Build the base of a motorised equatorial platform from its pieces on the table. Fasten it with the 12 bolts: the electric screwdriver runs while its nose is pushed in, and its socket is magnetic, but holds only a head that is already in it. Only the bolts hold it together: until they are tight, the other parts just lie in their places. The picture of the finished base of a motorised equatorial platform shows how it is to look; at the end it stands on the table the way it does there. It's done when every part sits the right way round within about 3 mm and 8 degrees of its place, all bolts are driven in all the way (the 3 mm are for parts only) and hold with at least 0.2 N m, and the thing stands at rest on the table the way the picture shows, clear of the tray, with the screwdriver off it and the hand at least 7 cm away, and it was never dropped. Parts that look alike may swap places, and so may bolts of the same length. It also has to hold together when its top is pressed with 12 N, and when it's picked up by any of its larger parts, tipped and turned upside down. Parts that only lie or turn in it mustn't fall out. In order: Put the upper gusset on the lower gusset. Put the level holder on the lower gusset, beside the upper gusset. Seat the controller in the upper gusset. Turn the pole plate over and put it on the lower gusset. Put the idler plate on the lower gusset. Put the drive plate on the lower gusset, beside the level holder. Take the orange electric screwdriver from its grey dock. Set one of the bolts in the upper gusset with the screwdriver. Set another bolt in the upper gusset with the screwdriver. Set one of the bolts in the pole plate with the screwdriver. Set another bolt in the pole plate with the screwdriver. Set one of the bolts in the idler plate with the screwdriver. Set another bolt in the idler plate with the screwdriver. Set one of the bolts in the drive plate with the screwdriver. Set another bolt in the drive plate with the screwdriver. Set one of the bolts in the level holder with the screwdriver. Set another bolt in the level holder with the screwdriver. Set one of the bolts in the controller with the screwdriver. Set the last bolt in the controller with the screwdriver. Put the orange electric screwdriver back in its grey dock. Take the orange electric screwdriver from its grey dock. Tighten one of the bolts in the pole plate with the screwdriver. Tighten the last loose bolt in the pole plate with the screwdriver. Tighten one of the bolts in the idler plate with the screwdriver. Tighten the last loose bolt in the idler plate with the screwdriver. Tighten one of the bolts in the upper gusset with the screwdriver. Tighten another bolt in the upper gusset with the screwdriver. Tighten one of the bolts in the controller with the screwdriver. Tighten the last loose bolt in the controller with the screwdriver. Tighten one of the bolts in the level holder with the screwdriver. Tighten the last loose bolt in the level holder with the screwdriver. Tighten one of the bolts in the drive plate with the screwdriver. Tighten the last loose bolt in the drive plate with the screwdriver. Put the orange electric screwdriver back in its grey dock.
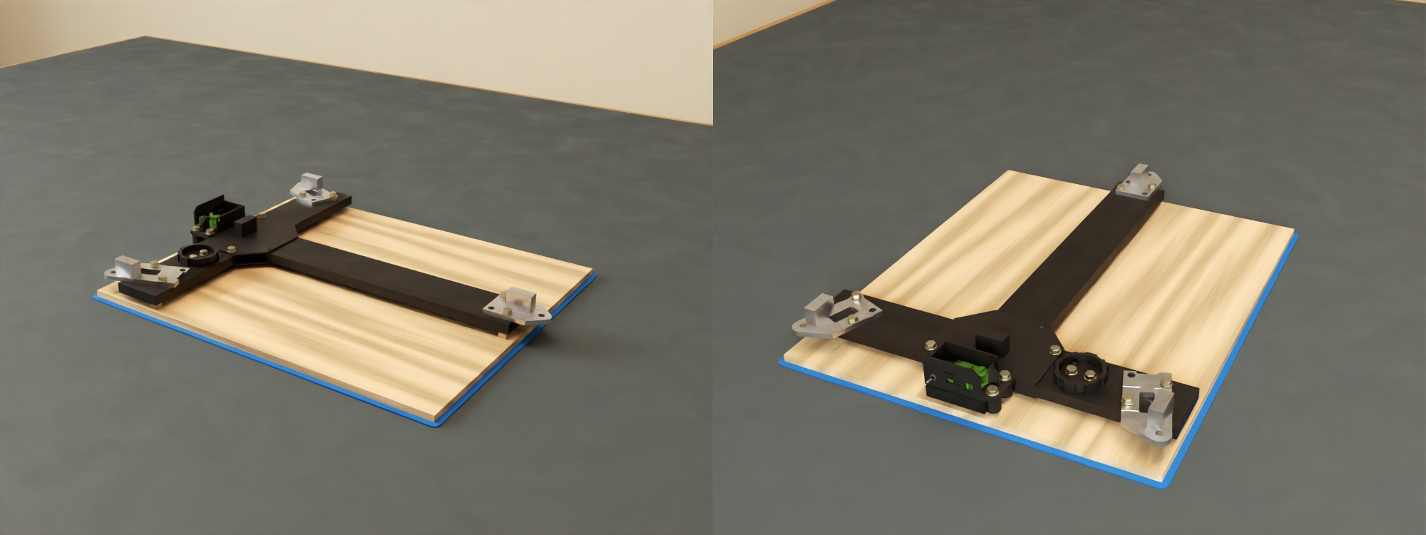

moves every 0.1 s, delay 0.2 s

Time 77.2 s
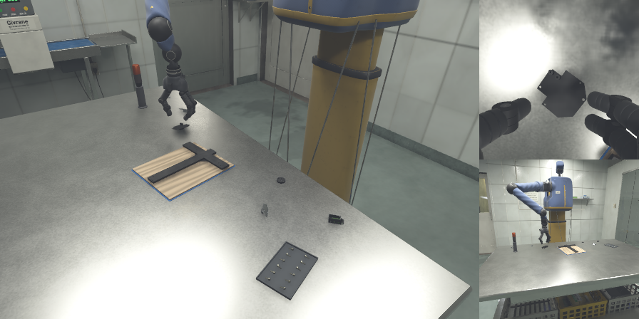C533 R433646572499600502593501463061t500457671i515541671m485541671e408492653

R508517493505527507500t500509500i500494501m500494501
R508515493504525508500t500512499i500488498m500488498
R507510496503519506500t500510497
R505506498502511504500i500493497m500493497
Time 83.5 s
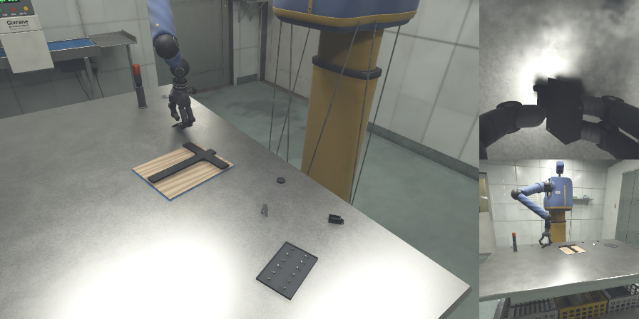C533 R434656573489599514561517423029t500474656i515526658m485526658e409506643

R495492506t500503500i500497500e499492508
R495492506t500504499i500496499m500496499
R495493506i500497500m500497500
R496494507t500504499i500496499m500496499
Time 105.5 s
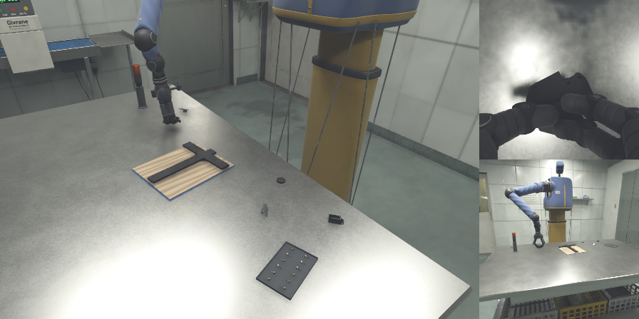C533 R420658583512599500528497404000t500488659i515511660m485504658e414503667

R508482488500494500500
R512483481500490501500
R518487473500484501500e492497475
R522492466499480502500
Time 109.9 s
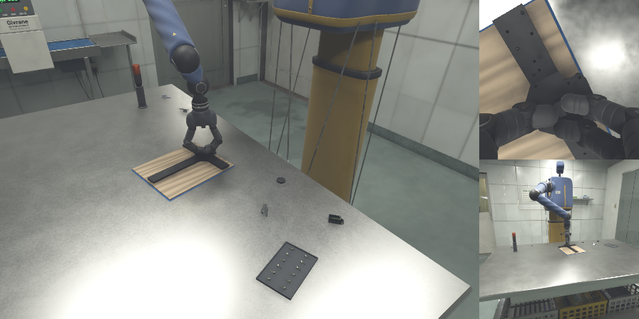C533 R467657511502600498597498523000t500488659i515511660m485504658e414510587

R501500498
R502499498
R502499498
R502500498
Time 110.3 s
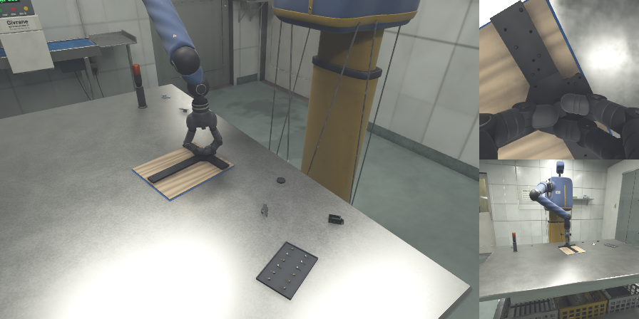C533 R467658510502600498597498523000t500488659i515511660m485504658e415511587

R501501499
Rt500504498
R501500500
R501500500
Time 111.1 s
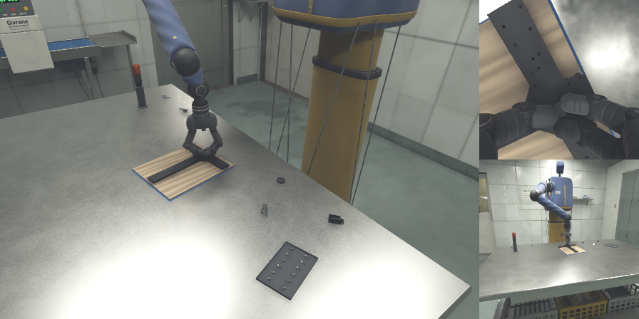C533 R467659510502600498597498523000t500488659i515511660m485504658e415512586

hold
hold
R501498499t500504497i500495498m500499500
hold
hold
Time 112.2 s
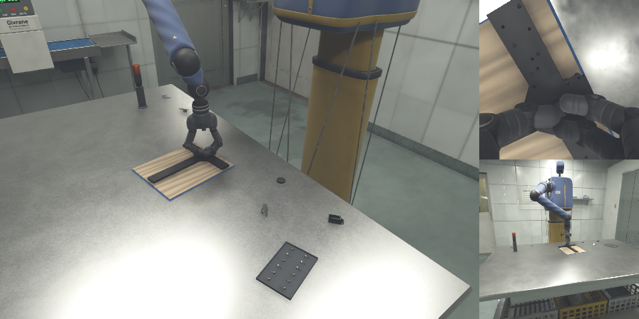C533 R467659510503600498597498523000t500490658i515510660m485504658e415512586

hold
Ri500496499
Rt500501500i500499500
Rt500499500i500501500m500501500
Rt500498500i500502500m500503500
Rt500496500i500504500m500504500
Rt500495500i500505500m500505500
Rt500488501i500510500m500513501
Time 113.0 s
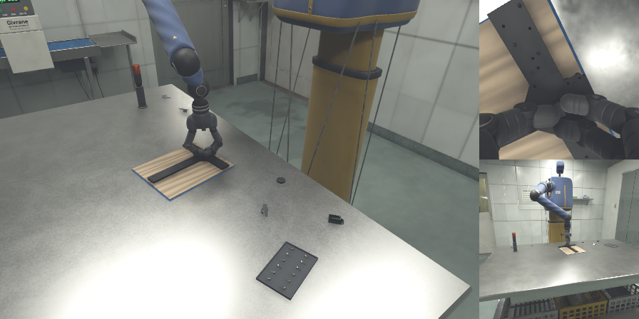C533 R467659510503600498597498523000t500488658i515511660m485506658e415512586

R501499500t500487500i500510500m500512501
Rt500491500i500507500m500510501
Rt500498500i500502500m500505501
Rt500502500i500499500
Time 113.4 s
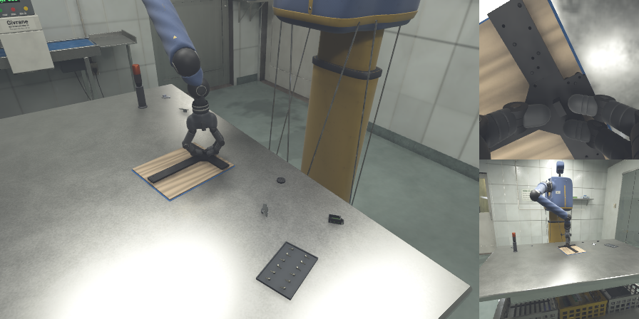C533 R467659510502600498597498523019t500477659i515520660m485517659e415512586

hold
R501498500
R501497500
R501496500t500496500i500504500m500505500
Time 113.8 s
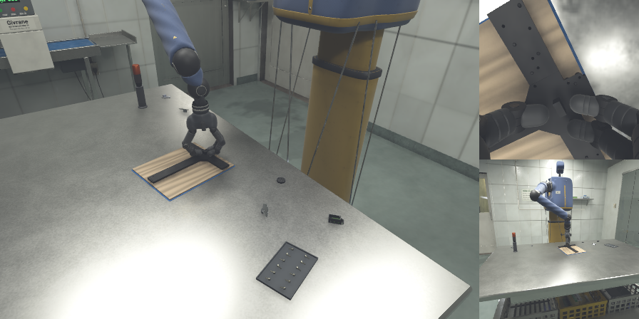C533 R467659510502600498597498523020t500478659i515521660m485520660e415512586

R501494500t500487500i500513500m500513500
R500490500t500486501i500513500m500514500
R501483500t500490501i500510500
R502478500
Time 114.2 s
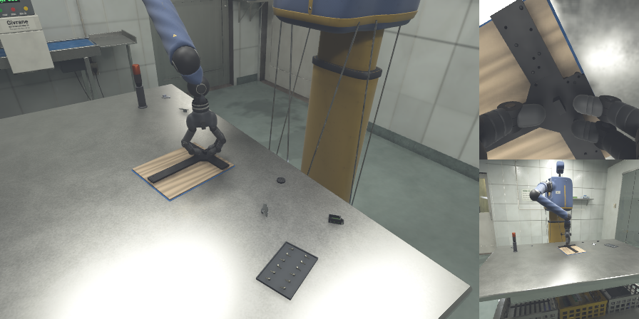C533 R467657510502600498597498523035t500470659i515528660m485528660e415511586

R502481500
R502488500t500500499
R502494500
hold
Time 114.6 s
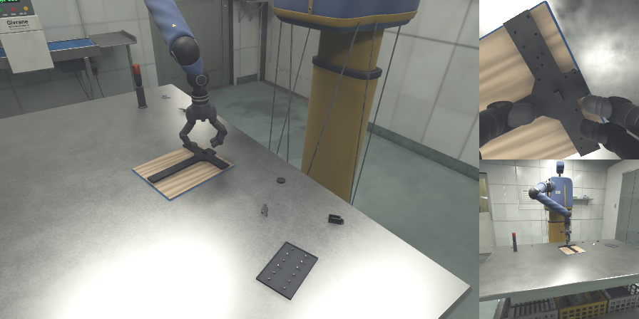C533 R467650510502600498597498523049t500463659i515534660m485535660e413506588

hold
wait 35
B500501500
B500506500
B500514500
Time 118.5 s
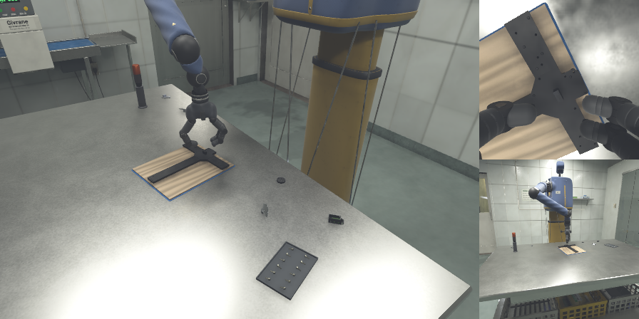C533 R467649510502600498597498523048t500464659i515534660m485535660e413506587

B500523500
B500533500
B500541500
B500549500
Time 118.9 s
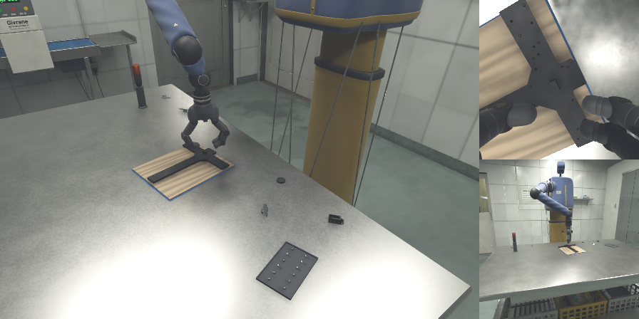C533 R470649505503600498597498523048t500464659i515534660m485535660e416506582

B500556501
B500560501
B501564500
B501567500
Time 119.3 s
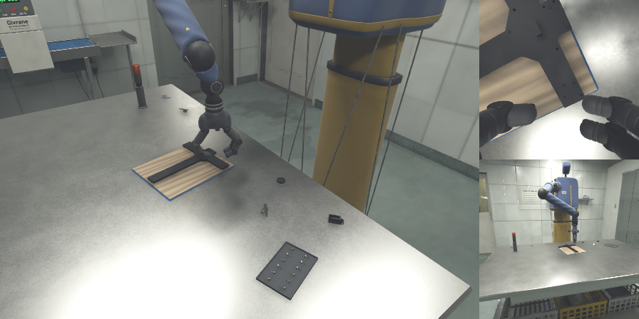C533 R482649487503600498597498523048t500464659i515534660m485535660e428506565

B500568501
B500569501
B500567500
B500563500
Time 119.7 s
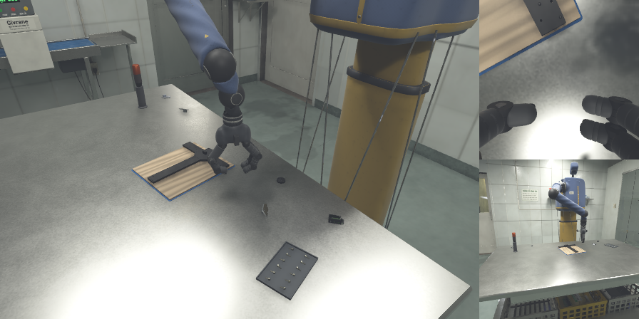C533 R498649463503600498597498523048t500464659i515534660m485535660e444506541

B500559501
B500554501
B500546500
B500539500
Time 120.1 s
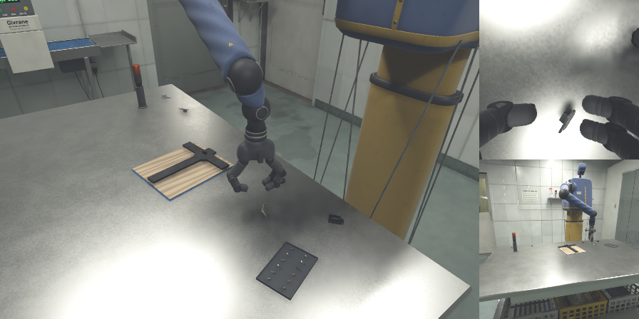C533 R514649440502600498597498523048t500464659i515534660m485535660e460506518

B500530500
B500521500
B500511500
hold
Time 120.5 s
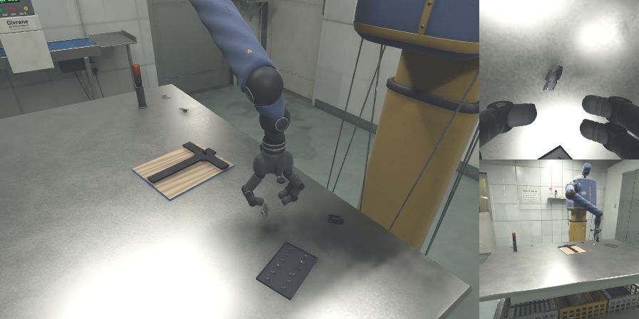C533 R524649426502600498597498523048t500464659i515534660m485535660e469506504

hold
hold
hold
hold
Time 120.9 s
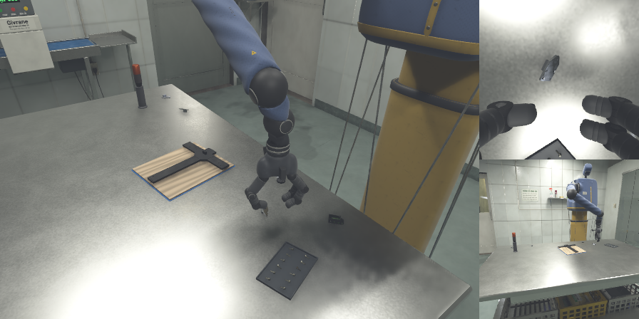C533 R525649423502600498597498523048t500464659i515534660m485535660e471506501

hold
hold
hold
hold
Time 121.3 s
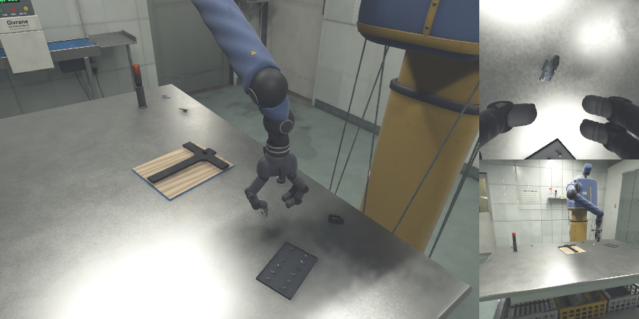C533 R526649423502600498597498523048t500464659i515534660m485535660e471506501

hold
hold
hold
hold
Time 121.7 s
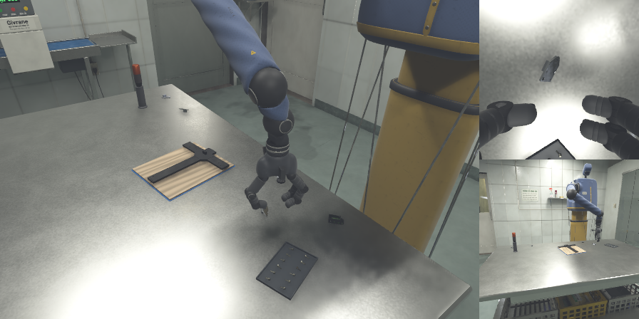C533 R525649424502600498597498523048t500464659i515534660m485535660e471506501

hold
Rt500500501i500502503m500502503
R501497501t500496509i500510516m500510516
R502494502t500485517i500515517m500514517
R503493507t500486515
R504492514i500506505m500506505
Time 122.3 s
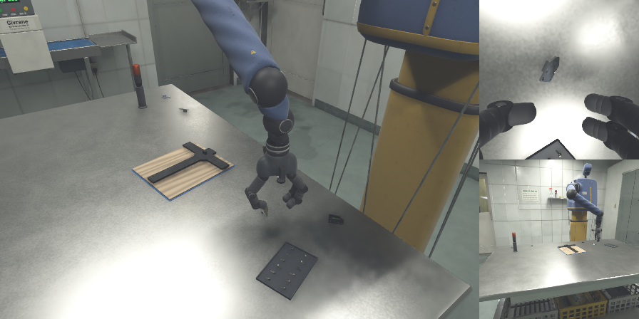C533 R526648424502600498597498523064t500458668i515545673m485545673e471505502

R506492523t500495504
R508493531501500501500t500499500m500501501
R509495537
R509498542e494498529
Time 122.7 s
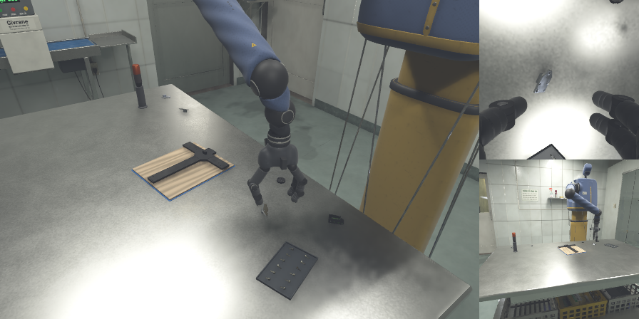C533 R528645434502600498597499523081t500447677i515551678m485551678e469504508

R510499544501500500500
R511499544501500501500
R511499544
R512500543
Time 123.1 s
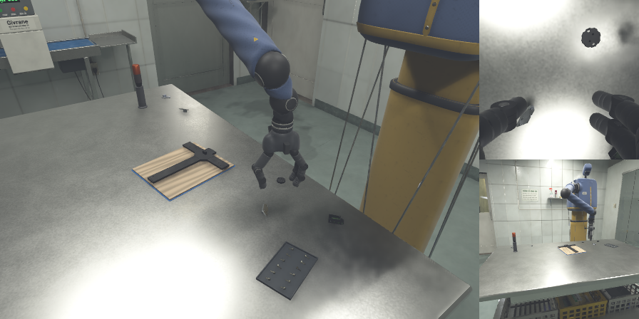C533 R531645452501600499597500523080t500448676i515551678m485551678e466504521

R510499537501500500500e498500526
R508499531
R505498522
R503498514501500500500
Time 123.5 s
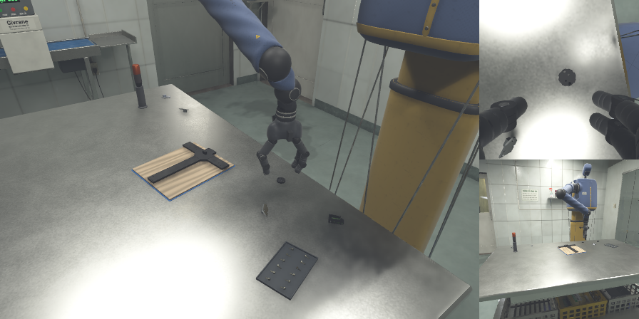C533 R535645468500600499597500523080t500448676i515551678m485551678e466504531

R502499507
hold
hold
hold
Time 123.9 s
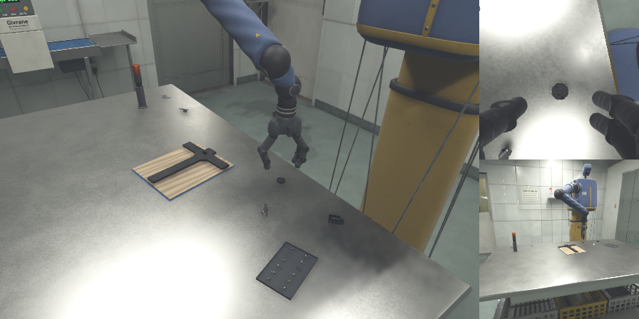C533 R536645473500600500597500523080t500448676i515551678m485551678e465504536

hold
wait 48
R501500500t500506497i500494498m500494498
R502503501500503501500t500511490i500488489m500488489
R502507502500507501500t500512486i500488487m500488487
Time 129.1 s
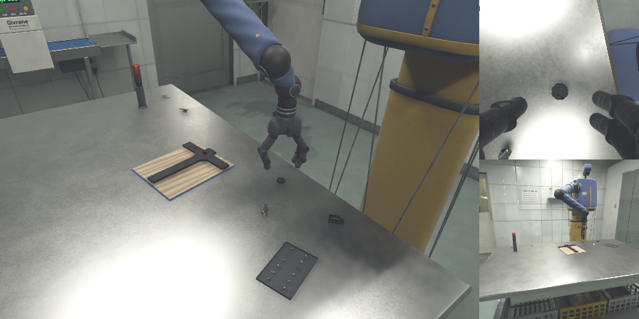C533 R536645473500600500597500523078t500450676i515550678m485550678e465504536

R502513502500511500500t500512486i500488485m500488485
R502518502499515500500t500509491i500491491m500491491
R502521503499517500500i500497495m500497495
R502520503499515500500t500503498i500498498m500498498e506514510
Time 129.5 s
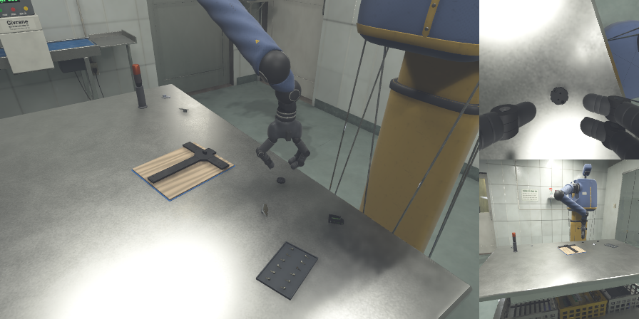C533 R536650474500600500599500510048t500464661i515534663m485534663e466507537

R502513502499511501500t500501504i500497499m500498499
R502507501499507501500t500497508i500493498m500493498
R502503501t500504503i500490497m500490497
Rt500499498i500501501m500500501
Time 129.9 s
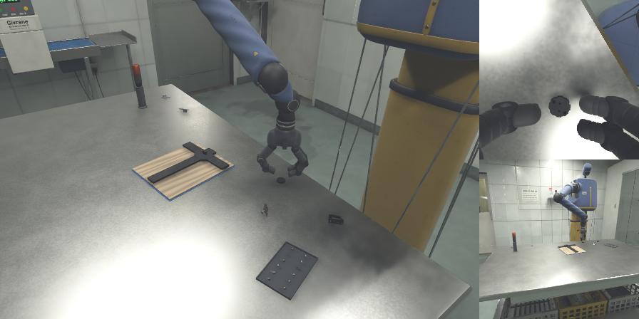C533 R536657475500600499599500490040t500468661i515530660m485531660e468514540

Rt500501494
hold
hold
Ri500501500
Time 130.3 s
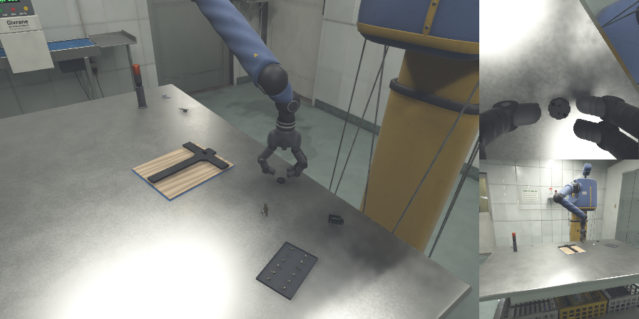C533 R536658475500600499599500489038t500468659i515530660m485529660e469515541

Rm500501500
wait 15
R502500500
R502502500499500500500
R501504500
R500504500
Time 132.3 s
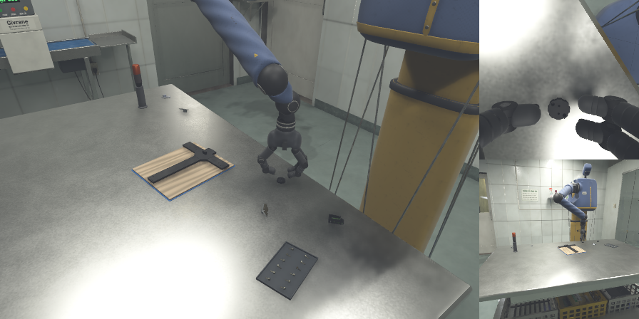C533 R537658475500600499599500489039t500468658i515530660m485530660e469515541

R501504500
R501504500
R501504500
R502504500
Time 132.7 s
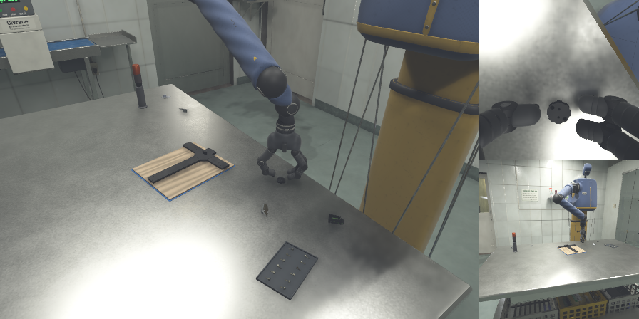C533 R537661475500600498599500489039t500468658i515530660m485530660e469516542

R502504500
R501504500
R501503499
R502503499
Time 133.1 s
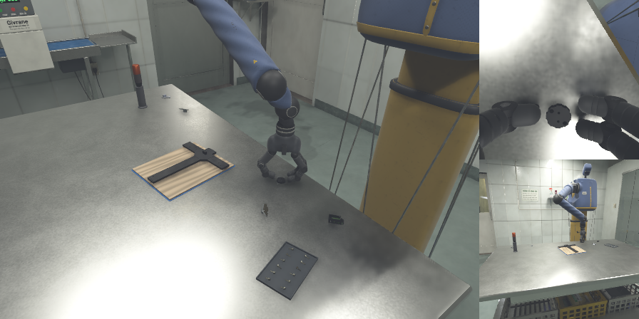C533 R537663475500600498599500489039t500468658i515530660m485530660e470518542

R501503500
R500498500
hold
hold
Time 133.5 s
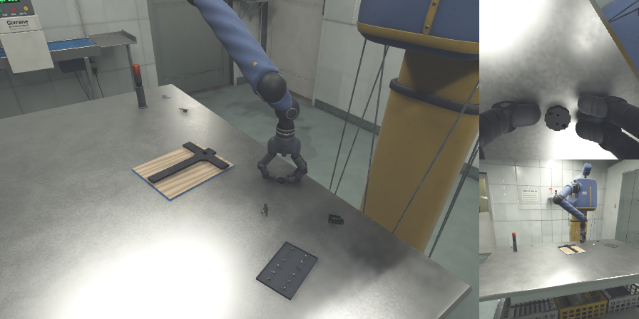C533 R537664475500600498599500489039t500468658i515529659m485530660e470519542

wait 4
Rt500505500i500495500m500495500
R502498500
Rt500505500i500495500m500495500
Rt500501500i500499500m500499500
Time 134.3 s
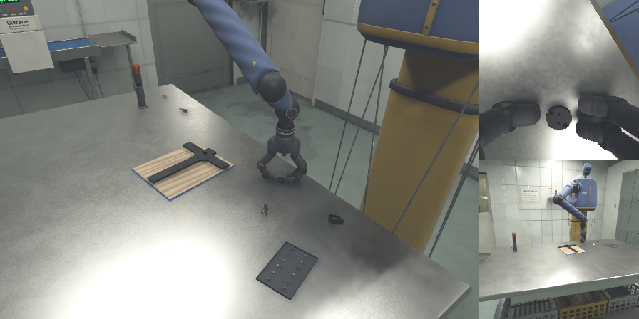C533 R537664475500600498599500489035t500471658i515528660m485528660e470519543

Rt500502499i500498499m500498499
Rt500504498i500497498m500497498
hold
Rt500499501i500500501m500500501
Rt500502502i500497502m500497502
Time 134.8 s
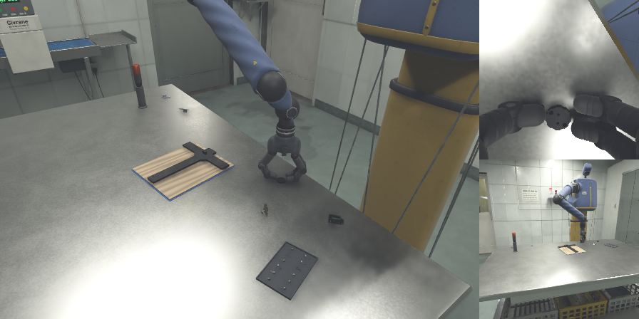C533 R537664475500600498599500489027t500475657i515524659m485524659e470519543

Rt500498502m500502502
Ri500495500m500501500
Rt500500499i500500499m500499499
Rt500503499i500500499m500497499
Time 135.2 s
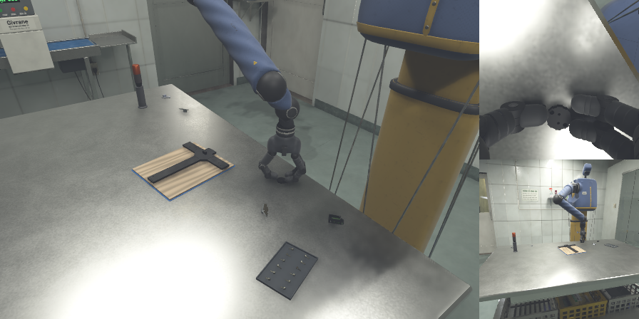C533 R537664475500600498599500489023t500476659i515521660m485522660e470519543

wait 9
R501499500
hold
hold
hold
hold
hold
hold
hold
hold
R501498500
R501496500
R501492499499502500500
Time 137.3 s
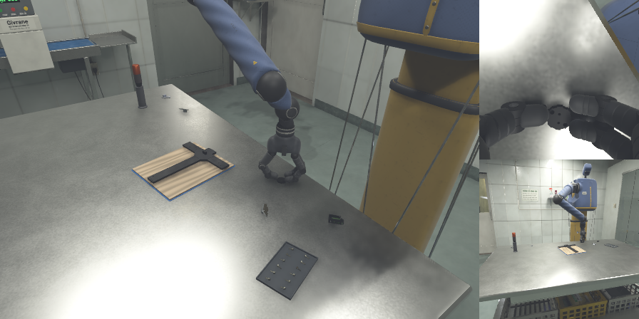C533 R537664475500600498599500489022t500477658i515520659m485522660e470519543

R501489499497505498500
R501488500495511496500
R502488501492518494500
R503488502489524491500e508495564
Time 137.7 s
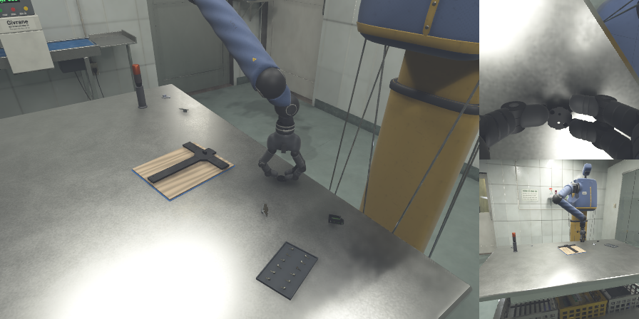C533 R537661475501600496599499485022t500477658i515520659m485522660e470517546

R502490502487529488500m500497499
R502491502487531485500
R502491501487531483500e521498570
R501490500487530482500
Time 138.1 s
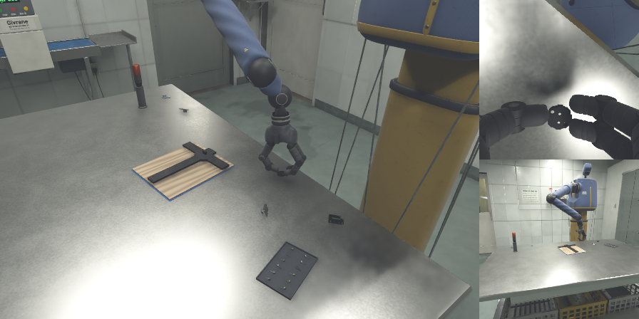C533 R537656475509598480587482454022t500477658i515520659m485522660e473516570

R501491501488530480500
R500491501489529478500e521497549
R500492501490527476500
R501493501490526474500
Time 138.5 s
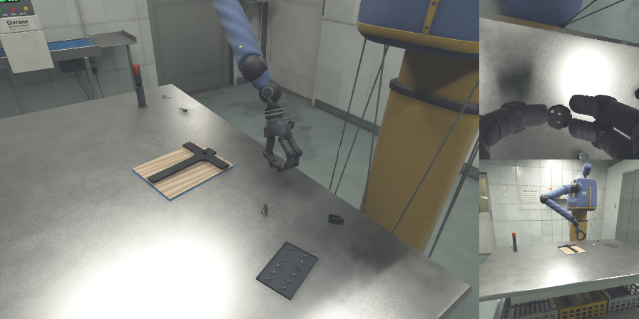C533 R538652475521587455543450425022t500477658i515520659m485522660e484515599

R501495502491525473500
R500497501492523472500e515505520
R500500501493521470500
R500502501494520469500
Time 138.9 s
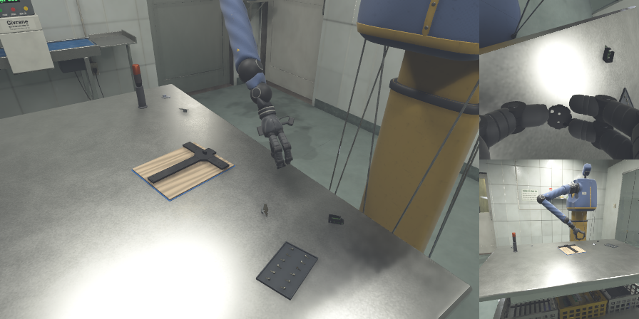C533 R538649475531570435490435425022t500477658i515520659m485522660e491517610

R500504502494519468500
R500507502494517467500
R500511502495514466500
R500512501496512467500e513530494
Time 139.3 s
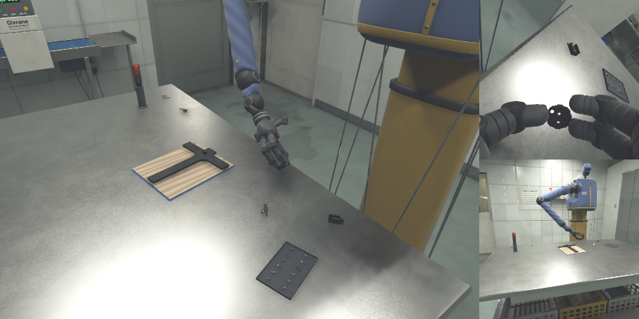C533 R537649475537551422446443438021t500477658i515520659m485522660e495521614

R501513501497510470500
R501513502497507476500
R501509501498505484500
R501505501499503491500
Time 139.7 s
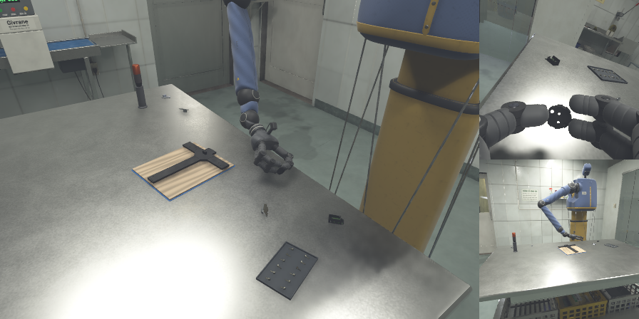C533 R537654475541527413415475453021t500477658i515520659m485522660e501533612

hold
hold
hold
hold
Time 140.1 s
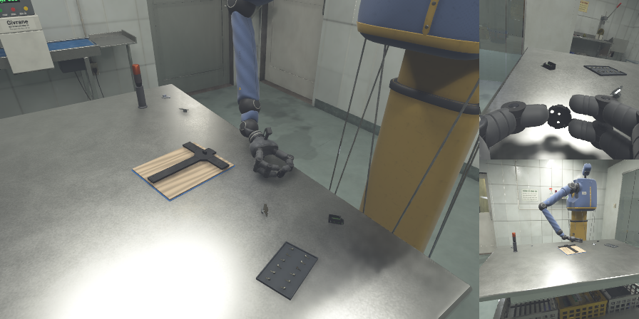C533 R536657476541518410410489457021t500477658i515520659m485521660e504540611

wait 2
R501499499
R500501499
R500502500
R501502501
R501501501
